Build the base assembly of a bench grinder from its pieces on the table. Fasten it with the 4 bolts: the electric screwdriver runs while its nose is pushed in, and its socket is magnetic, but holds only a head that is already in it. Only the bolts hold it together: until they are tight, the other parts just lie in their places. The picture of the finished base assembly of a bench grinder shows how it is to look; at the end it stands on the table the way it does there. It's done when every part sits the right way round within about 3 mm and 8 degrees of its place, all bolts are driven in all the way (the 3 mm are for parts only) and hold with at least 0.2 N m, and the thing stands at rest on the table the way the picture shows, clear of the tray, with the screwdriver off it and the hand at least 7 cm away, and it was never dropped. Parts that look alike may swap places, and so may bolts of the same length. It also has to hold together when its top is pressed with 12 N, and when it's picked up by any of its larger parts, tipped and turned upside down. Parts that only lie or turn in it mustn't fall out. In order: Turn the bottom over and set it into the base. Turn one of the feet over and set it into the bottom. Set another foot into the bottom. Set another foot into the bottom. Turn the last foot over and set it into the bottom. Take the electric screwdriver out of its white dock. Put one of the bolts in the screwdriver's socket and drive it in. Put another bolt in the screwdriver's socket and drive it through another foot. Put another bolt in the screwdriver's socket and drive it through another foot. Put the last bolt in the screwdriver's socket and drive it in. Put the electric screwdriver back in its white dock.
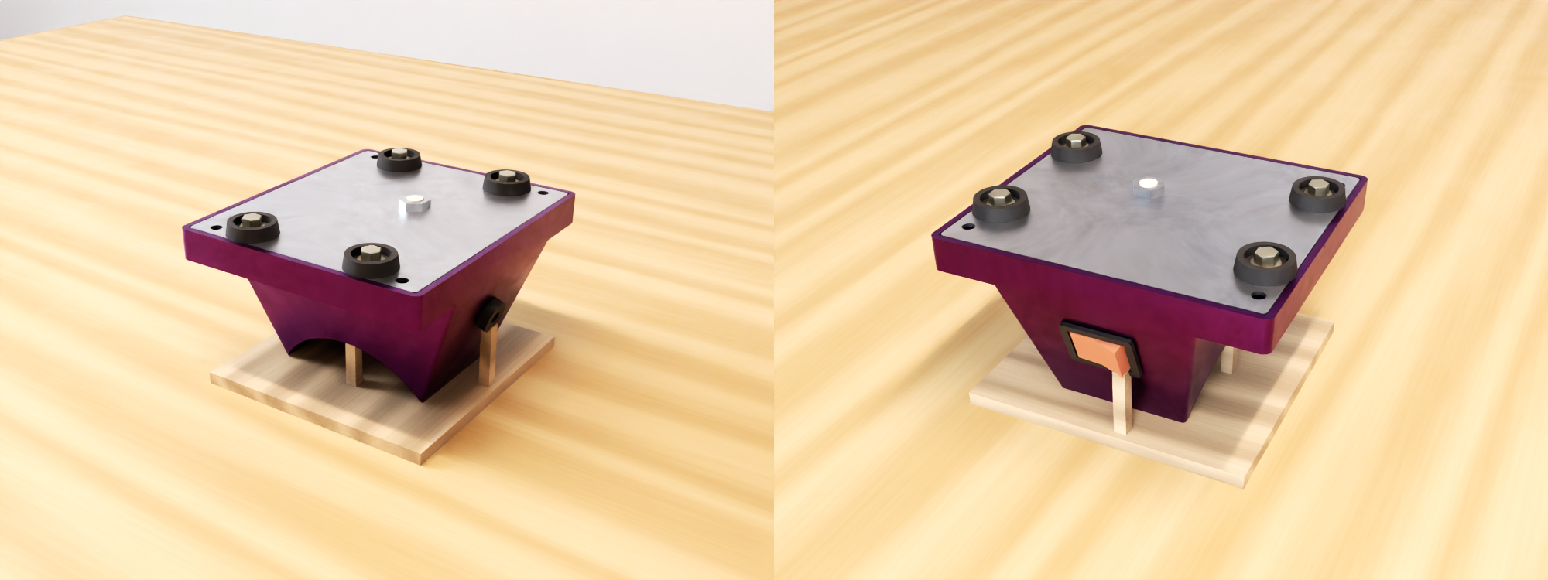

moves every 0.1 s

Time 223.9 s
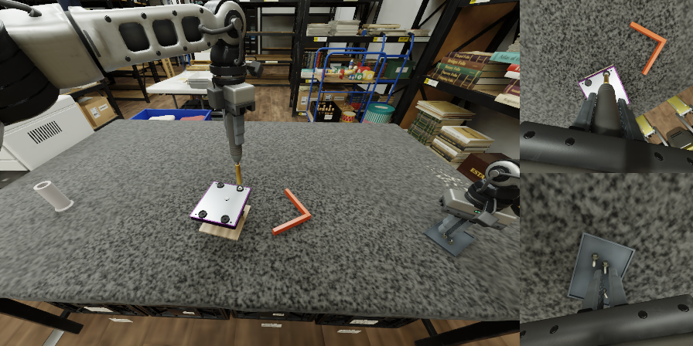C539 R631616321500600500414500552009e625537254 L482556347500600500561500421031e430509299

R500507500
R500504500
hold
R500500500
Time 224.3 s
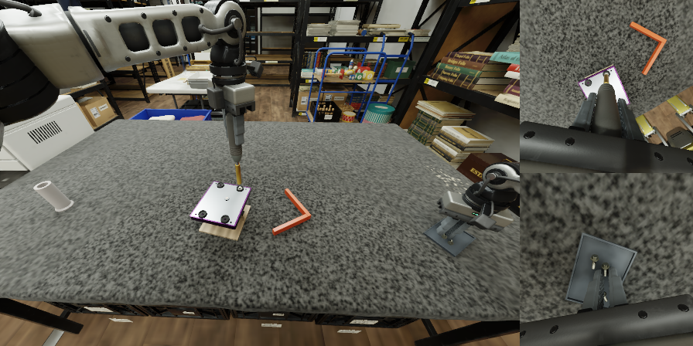C539 R631618321500600500414500552009e625538254 L482556347500600500561500421031e430509299

R500500500500500500491
hold
hold
hold
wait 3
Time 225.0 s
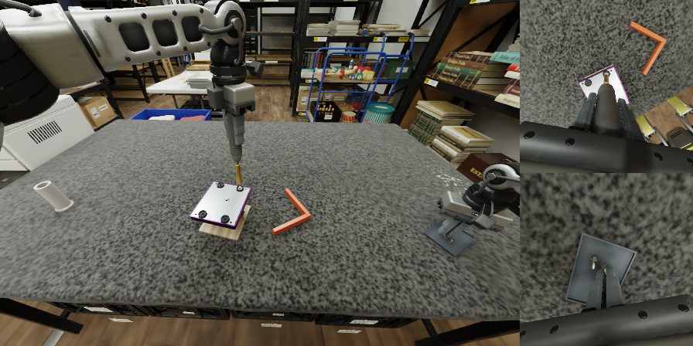C539 R631618321500600500414500552003e625538254 L482556347500600500561500421031e430509299

hold
hold
hold
hold
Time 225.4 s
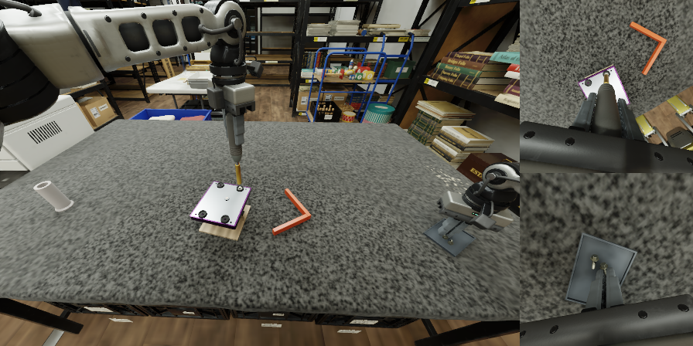C539 R631618321500600500414500552003e625538254 L482556347500600500561500421031e430509299

R500499500 L503497498
R500497500 L508495495
R499493500 L518492491
R497491500500500501500 L527489487
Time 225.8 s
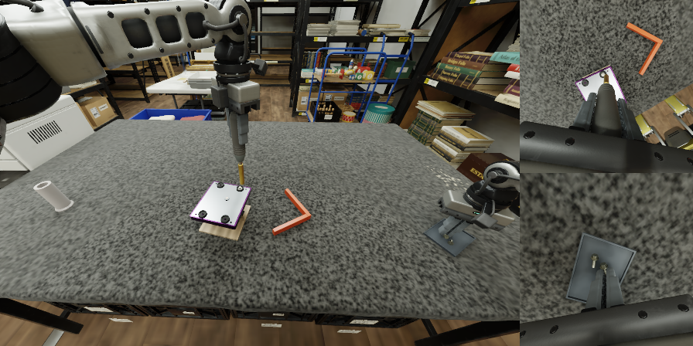C539 R631616321500600500414500552003e625538254 L486554345500600500561500421031e432508299

R489490500500502504500 L534485482
R479489501500504507500 L539482479
R467489503499507511500 L540483478
R456490505499509515500 L539485479
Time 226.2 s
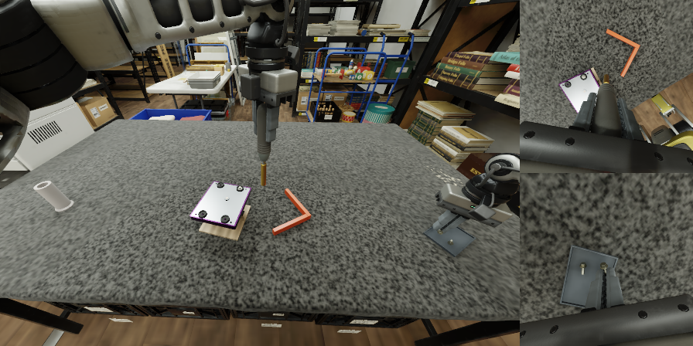C539 R622612322490599500418492557004e625537253 L502547337500600500561500421031e443504298

R448492505498510517500 L532491483
R445493504497511518500 L523497488
R444493505497511519500 L513502494
R445492507496511519500 L506505498
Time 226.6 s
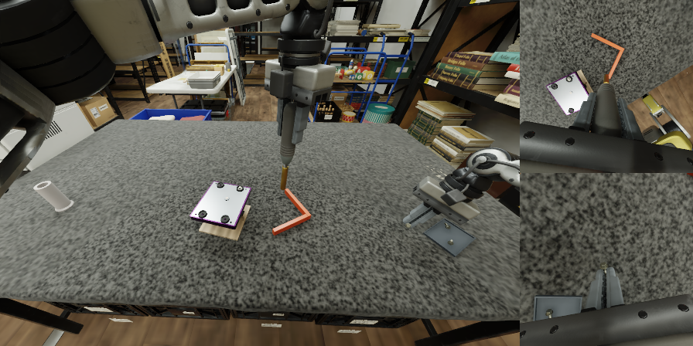C539 R598608324464593500433474570004e624538255 L513546331500600500561500421031e451503297

R445491506495510519500e497500510 L502504499
R444491505495510519500 L500502499
R443490505494510519500
R443490505493509519500
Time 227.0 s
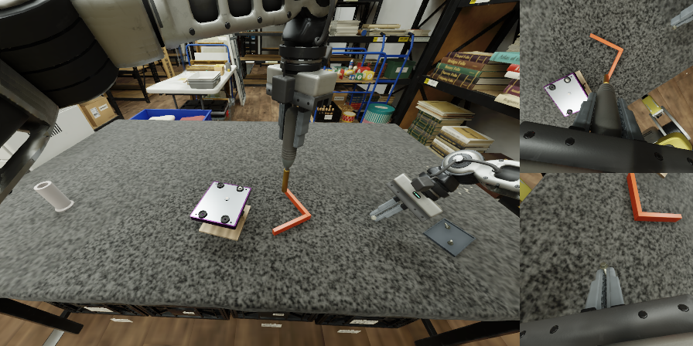C539 R574605327439579500454465581004e623539260 L513547331500600500561500421031e451504297

R443489506493508519500
R444489505492508519500 L500499500
R444489505492507519500
R445489506492507518500e490509518
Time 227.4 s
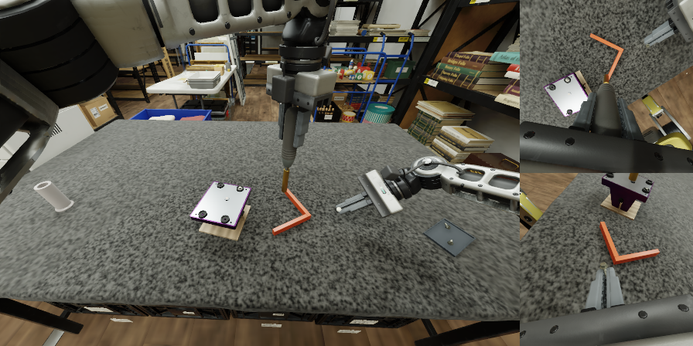C539 R549600329419559500474465590004e619544266 L513547331500600500561500421031e451504297

R446488506491507518500
R448488506490506519500
R450489505490504518500
R454489505491504517500
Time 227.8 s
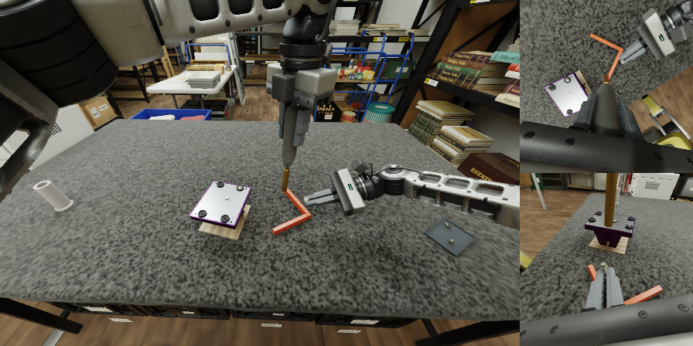C539 R526594332406535500490474596004e613549275 L513547331500600500561500421031e451503297

R463490503493503513500
R474493502495502509500
R486497502497501506500
R495500501
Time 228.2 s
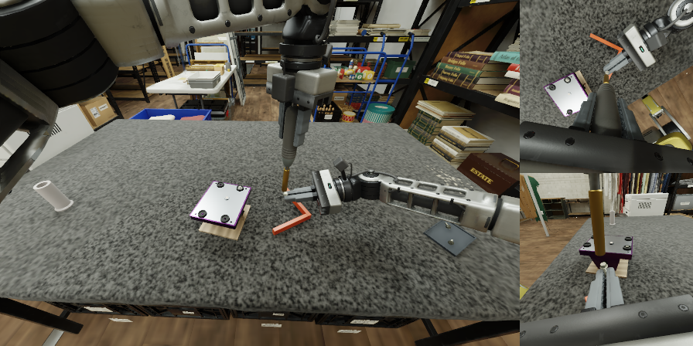C539 R514591333402521501497481598004e609555278 L513547331500600500561500421031e451503297

R499500500
hold
hold
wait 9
L501501502
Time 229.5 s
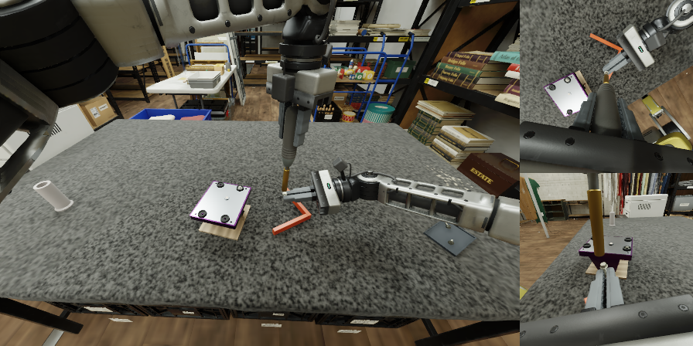C539 R514591333402520501497481598004e608555279 L513547331500600500561500421031e451503297

L503504504
L503506503
L502506501
L500505500
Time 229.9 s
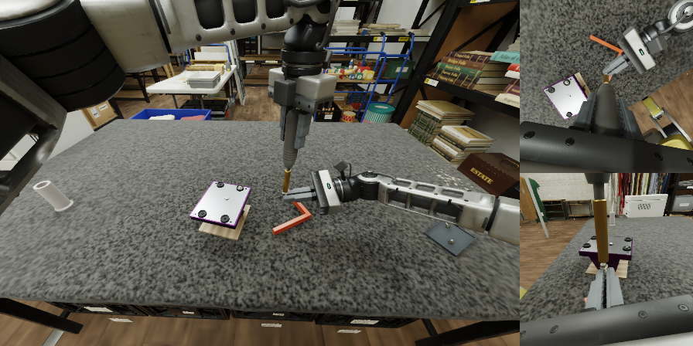C539 R514591333402520501497481598004e608555279 L514549333500600500561500421031e452505298

L500503500
L500501500
L500500499
L500500499
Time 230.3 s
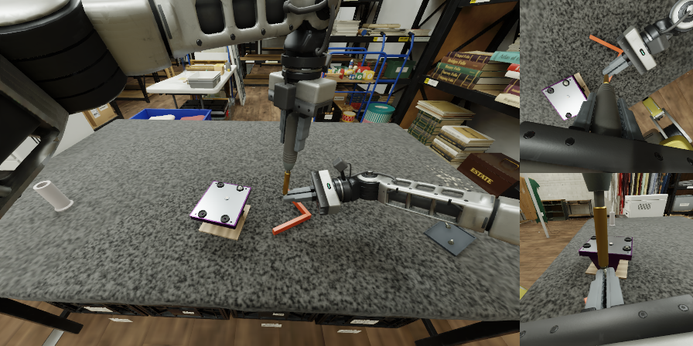C539 R514591333402520501497481598004e608555279 L514551332500600500561500421031e452505298

L500500499
L500500498
hold
R500499499498500500500
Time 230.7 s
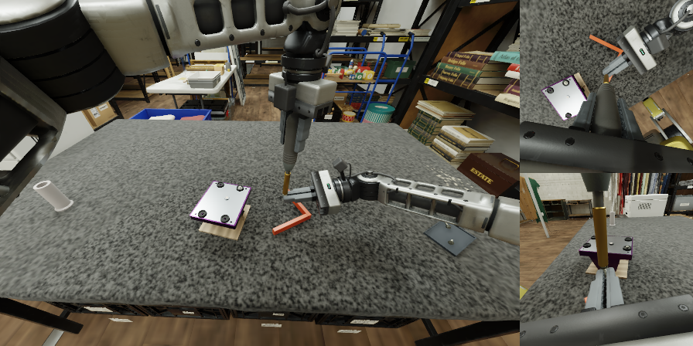C539 R514592333402521501497481598004e608556279 L514551332500600501561501421031e451505298

R500500499495500500500
R501500499493500500500e499495503
R501500499491501500500
R500500499491501500500 L499500500
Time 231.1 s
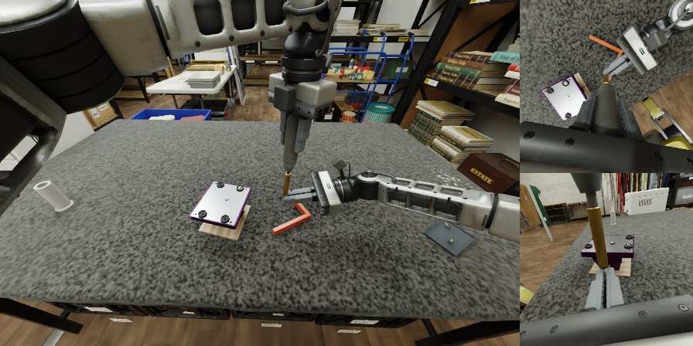C539 R514592333402521499497491600004e608554279 L515551332500600501561501421031e451505298

R500500498491500500500
R500500499494500500500 L499501501
R500499500 L499502501
L500503500
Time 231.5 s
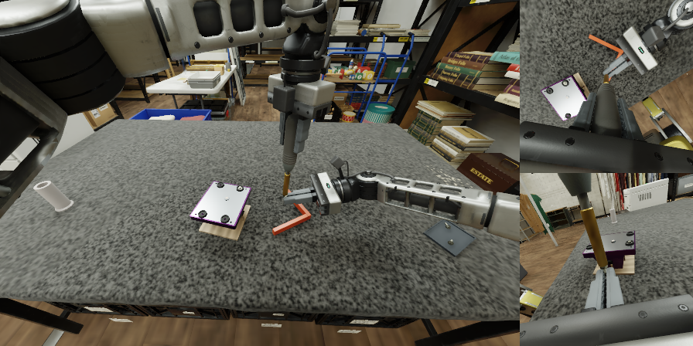C539 R514592332402521498498500600004e608554280 L514551332500600500561500421031e451506298

L500503500
L500503500
hold
L500503499
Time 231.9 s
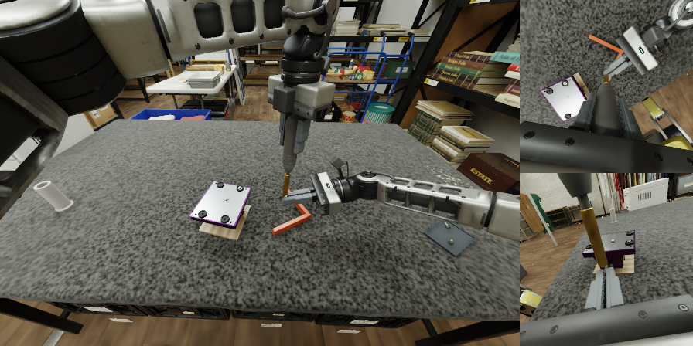C539 R514593332402521498498500600004e608554280 L514552332500600500561500421031e451506298

hold
hold
hold
R500499500499500501500
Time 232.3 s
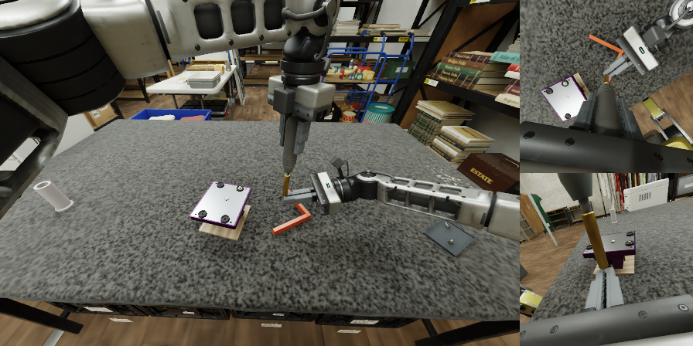C539 R514592332402521498498500600004e608554280 L514552332500600500561500421031e451506298

hold
hold
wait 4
R500499500500500500520
L500500500
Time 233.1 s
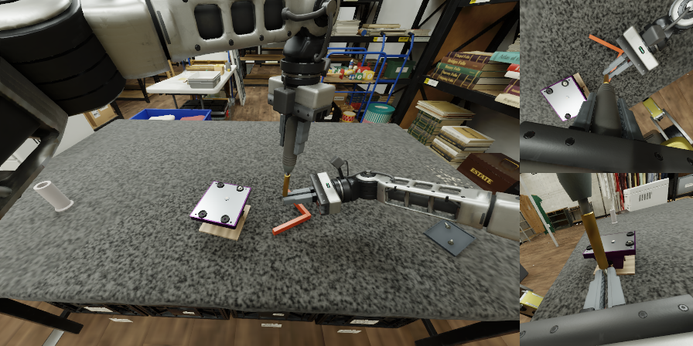C539 R514592332402521497497500600021e608554280 L514552332500600500561500421031e451506298

L500498500
hold
hold
hold
hold
